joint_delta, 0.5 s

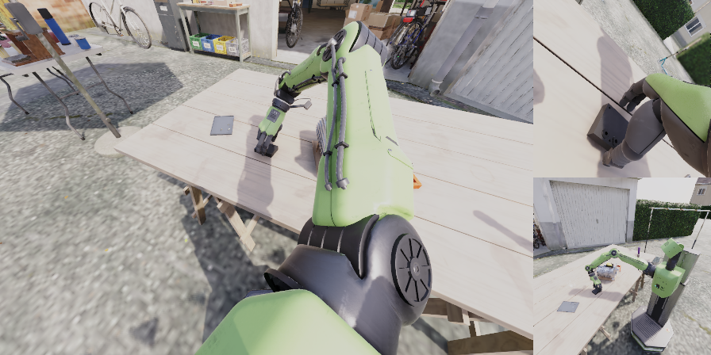R joints -52 125 64 77 33, 457 -459 33, 19 7 -98, -21 98 3, 76, tips 15 1 124, 23 93 125, 6 92 125, -10 40 66. Torso joints 486. Base. Head -48 50. Camera 102 -58 477, 43 -48 -77, -74 -67 0

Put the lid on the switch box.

R491496514470489499t500500500i500500500m500500500r500500500 B500500500 E500500
